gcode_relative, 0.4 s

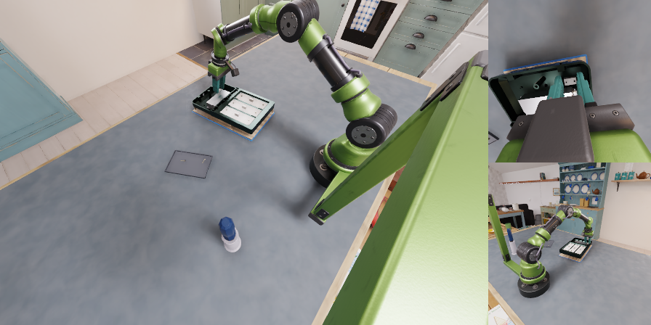R 601 -18 49, 19 3 -98, 15 -99 0, 28. Camera 27 448 533, 36 -41 -84, -75 -67 0

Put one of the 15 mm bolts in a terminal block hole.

G91 G1 X-15.4 Y37.5 Z34.9 A0.5 B-0.5 C2.5 S22.4
